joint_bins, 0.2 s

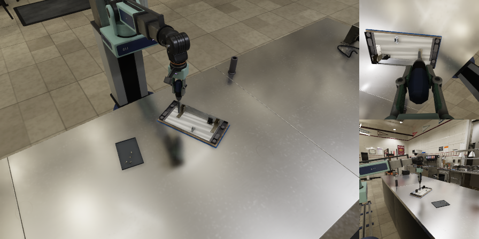R joints 4 100 93 93 0 -99 53, 687 -45 951, 1 -1 -100, -84 -55 -1, 30. Torso joints 580. Base. Camera 1359 -471 1647, -56 36 -74, 55 84 -1

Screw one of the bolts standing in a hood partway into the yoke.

128 125 128 128 128 131 128 2 128 128 128 128
